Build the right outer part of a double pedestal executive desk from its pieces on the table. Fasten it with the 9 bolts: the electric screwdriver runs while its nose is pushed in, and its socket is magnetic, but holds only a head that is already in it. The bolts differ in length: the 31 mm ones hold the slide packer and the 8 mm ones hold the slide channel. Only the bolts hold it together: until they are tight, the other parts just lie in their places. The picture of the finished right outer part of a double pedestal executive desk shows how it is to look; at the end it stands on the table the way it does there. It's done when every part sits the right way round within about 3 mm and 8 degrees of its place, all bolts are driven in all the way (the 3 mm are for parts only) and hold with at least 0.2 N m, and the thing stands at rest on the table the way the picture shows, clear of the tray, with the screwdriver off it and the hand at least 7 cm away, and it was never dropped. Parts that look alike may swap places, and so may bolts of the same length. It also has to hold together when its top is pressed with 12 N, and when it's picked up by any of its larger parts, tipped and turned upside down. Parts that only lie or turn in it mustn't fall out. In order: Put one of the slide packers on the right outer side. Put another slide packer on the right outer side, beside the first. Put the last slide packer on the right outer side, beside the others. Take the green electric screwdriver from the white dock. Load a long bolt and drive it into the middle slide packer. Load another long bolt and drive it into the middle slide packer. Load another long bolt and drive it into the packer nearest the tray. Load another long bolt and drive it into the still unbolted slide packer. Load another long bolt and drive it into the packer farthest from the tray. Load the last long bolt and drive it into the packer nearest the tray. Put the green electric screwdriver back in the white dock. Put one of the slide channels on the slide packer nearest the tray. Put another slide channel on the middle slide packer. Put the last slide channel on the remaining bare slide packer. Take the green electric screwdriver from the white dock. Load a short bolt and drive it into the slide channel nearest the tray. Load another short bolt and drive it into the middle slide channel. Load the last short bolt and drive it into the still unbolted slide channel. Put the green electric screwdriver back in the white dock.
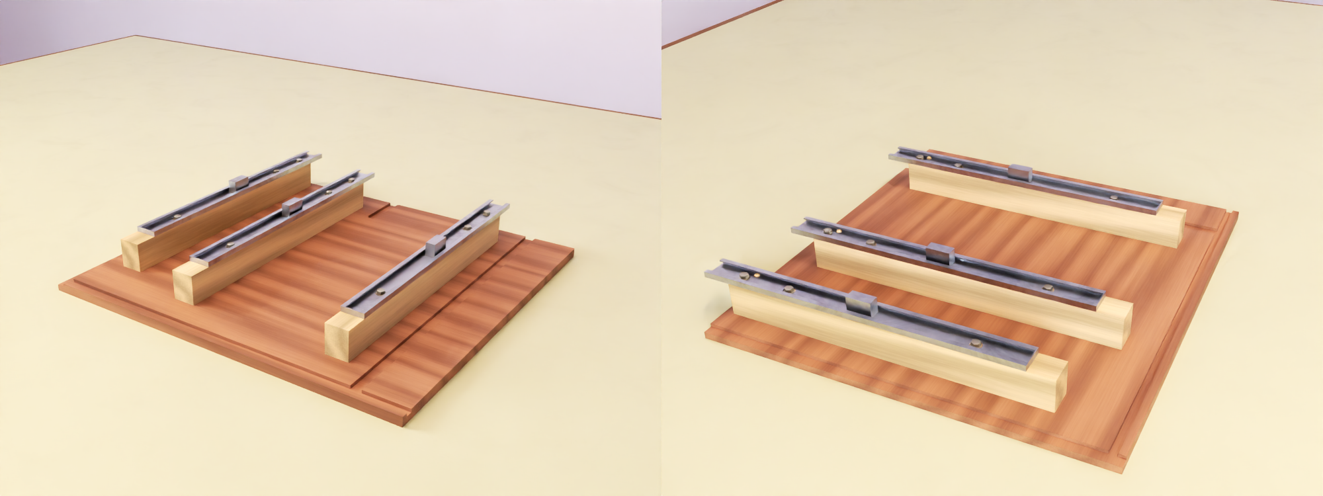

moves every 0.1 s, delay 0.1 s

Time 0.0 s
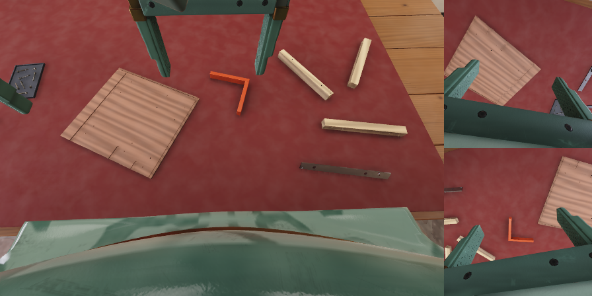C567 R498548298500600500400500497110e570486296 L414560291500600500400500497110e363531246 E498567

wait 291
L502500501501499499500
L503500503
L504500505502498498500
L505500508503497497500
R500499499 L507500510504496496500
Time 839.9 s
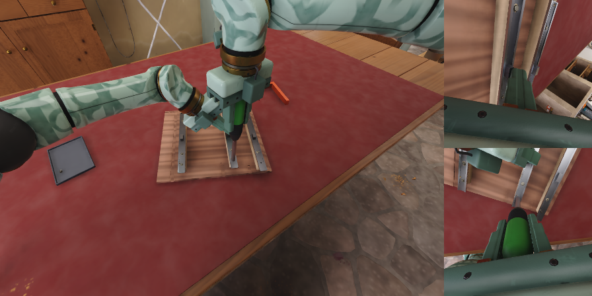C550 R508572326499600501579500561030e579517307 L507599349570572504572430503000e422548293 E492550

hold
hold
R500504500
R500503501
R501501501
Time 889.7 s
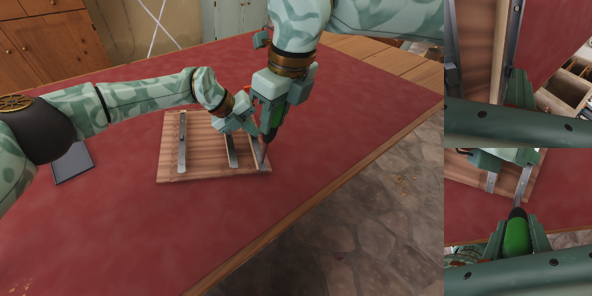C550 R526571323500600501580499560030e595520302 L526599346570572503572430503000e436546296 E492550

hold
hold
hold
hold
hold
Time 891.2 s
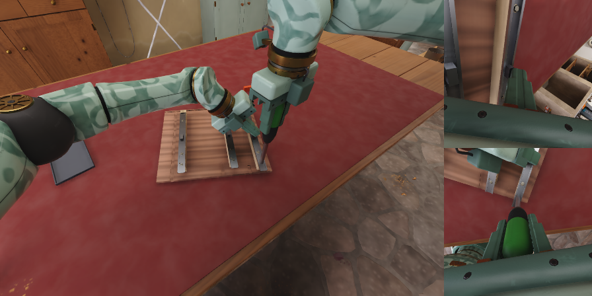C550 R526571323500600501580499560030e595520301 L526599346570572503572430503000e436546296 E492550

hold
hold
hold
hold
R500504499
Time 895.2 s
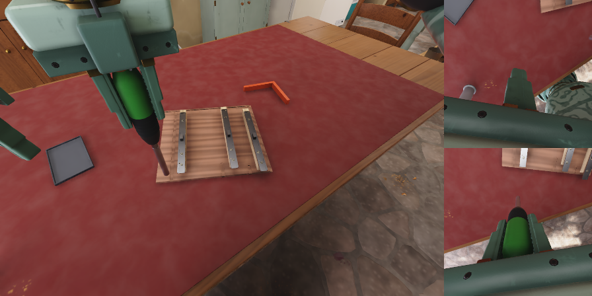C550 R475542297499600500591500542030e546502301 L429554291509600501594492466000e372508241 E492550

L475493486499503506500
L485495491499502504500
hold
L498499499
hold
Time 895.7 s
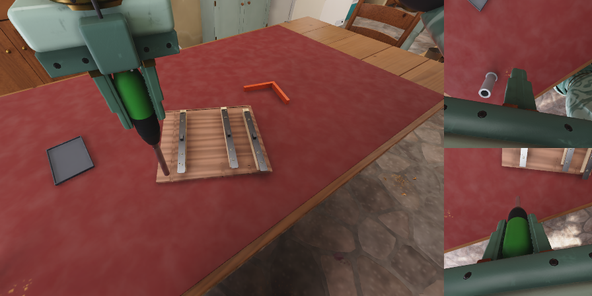C550 R475543298500600500591500542030e546502301 L417550284501600500593499462000e368513233 E492550

L500499499500500501500
hold
hold
hold
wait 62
B500501501
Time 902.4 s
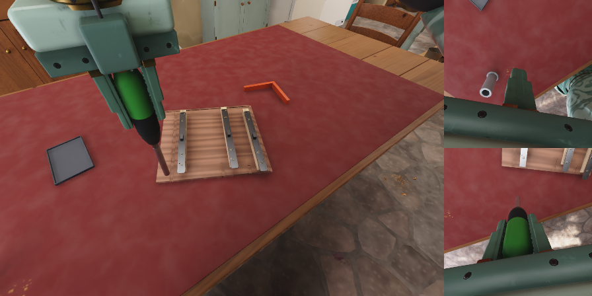C550 R475543298500600500591500542030e546502301 L417550284500600500593500462000e368512234 E492550

B501503509
B502507521
B503512534
B504516545
B505519555
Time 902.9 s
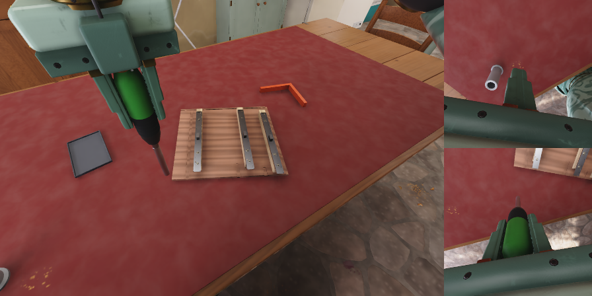C550 R475543298499600500591500542030e549502300 L417550284500600500593500462000e370512236 E492550

B506523564
B506525571
B506526575
B506528578
B506527576
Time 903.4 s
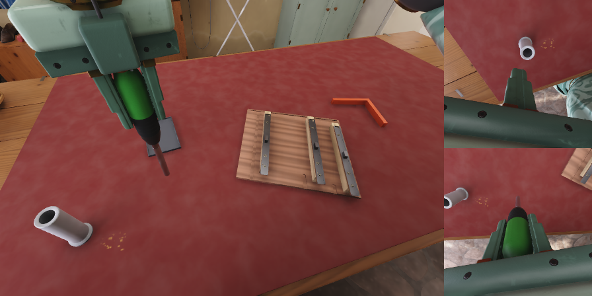C550 R475543298500600500591500542030e546502301 L417550284500600500593500462000e368512233 E492550

L500500499 B506525572
B506524567
B506521560
B505517549
R502498499 B503513537
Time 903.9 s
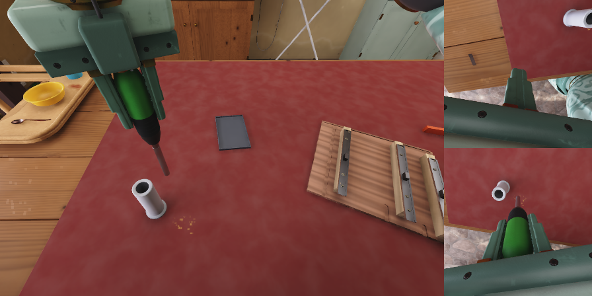C550 R475543298500600500591500542030e550502300 L417551284500600500593500462000e371512236 E492550

B502509525
B501505512
hold
hold
hold
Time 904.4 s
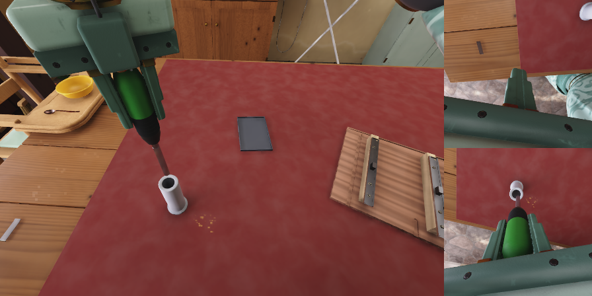C550 R475543298500600500591500542030e546502301 L417551284500600500593500462000e368512234 E492550

hold
hold
hold
hold
hold
hold
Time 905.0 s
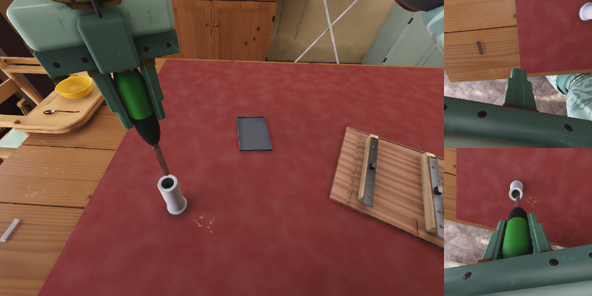C550 R475543298500600500591500542030e546502301 L417551284500600500593500462000e368512234 E492550

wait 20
R500501499
R499506499
R497514500500499500500
R496522500500498500500
R497530499
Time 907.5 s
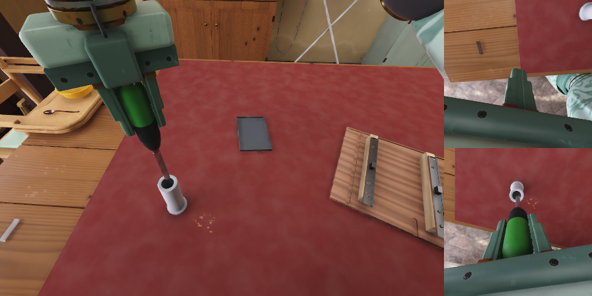C550 R474547298500600500590500543030e546504302 L417551284500600500593500462000e368512234 E492550

R499535498
R500537497
R500535498
R500531499
R500526499
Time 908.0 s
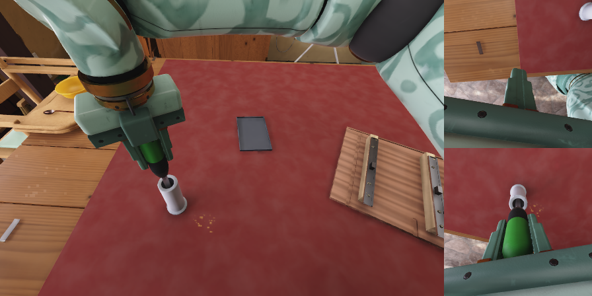C550 R473567297500600500590500544030e545515306 L417551284500600500593500462000e368512234 E492550

R500520499
R501515500
R501509500
R501506500
R500503500
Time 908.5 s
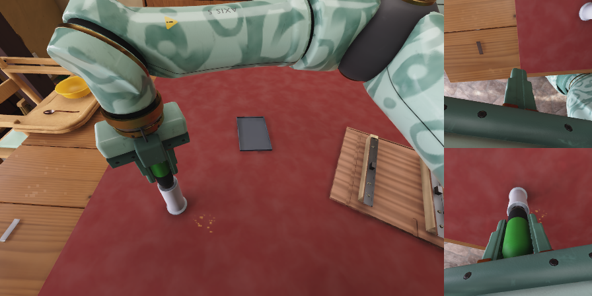C550 R473576297500600500590500544030e545522308 L417551284500600500593500462000e368512234 E492550

hold
hold
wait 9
R500501499500500500530
hold
hold
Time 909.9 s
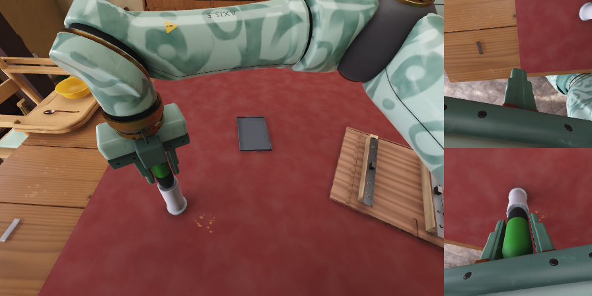C550 R473577297500600501590500544050e545522308 L417551284500600500593500462000e368512234 E492550

hold
R500497500
R500492500
R500483500
R501468499
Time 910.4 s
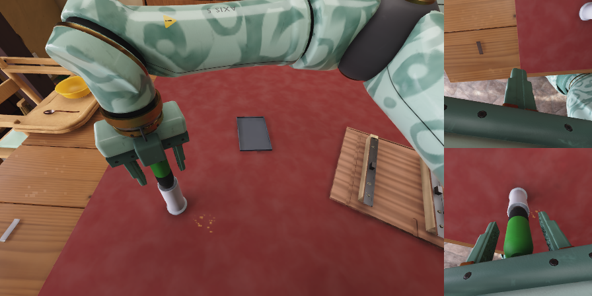C550 R473575297500600501590500544060e545522308 L417551284500600500593500462000e368512234 E492550

R501455498
R501451499
R501456499
R501468499
R500482499
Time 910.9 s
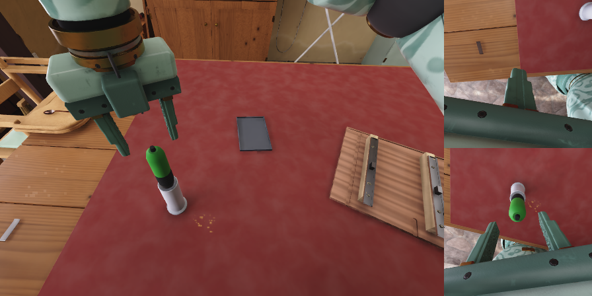C550 R474552297500600501590500544060e545508304 L417551284500600500593500462000e368512234 E492550

R500492499
hold
hold
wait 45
L500499499500500500540
L500499499500500500540
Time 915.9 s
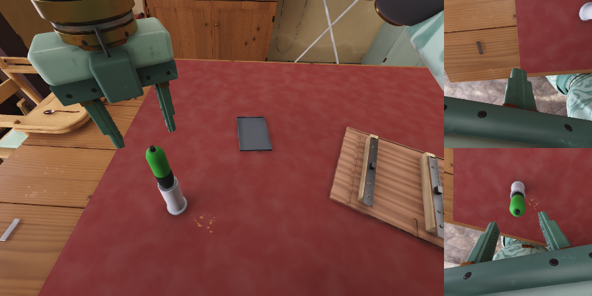C550 R474549297500600501590500544060e545505303 L417551284500600500593500462000e368512234 E492550

L500500500500500500540
L501500500500500500524
hold
hold
hold
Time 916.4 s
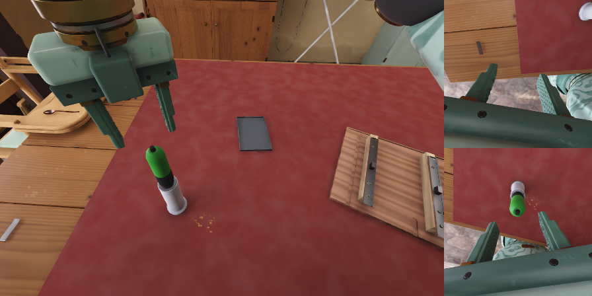C550 R474549297500600501590500544060e545505302 L417551284500600500593500462060e369512234 E492550

hold
hold
hold
hold
hold
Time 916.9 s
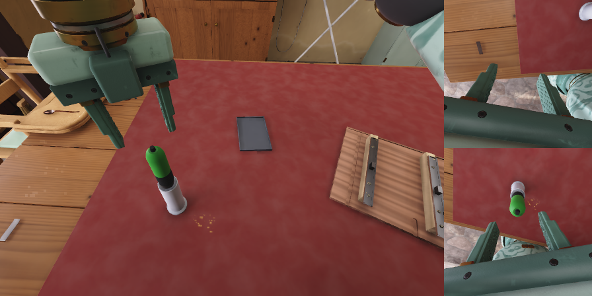C550 R474549297500600501590500544060e545505303 L417551284500600500593500462060e369512234 E492550

hold
hold
hold
hold
hold
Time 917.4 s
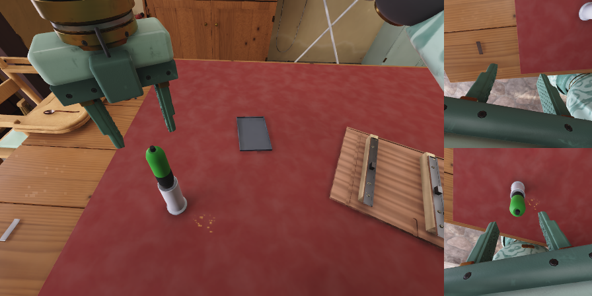C550 R474549297500600501590500544060e545505303 L417551284500600500593500462060e369512234 E492550

done
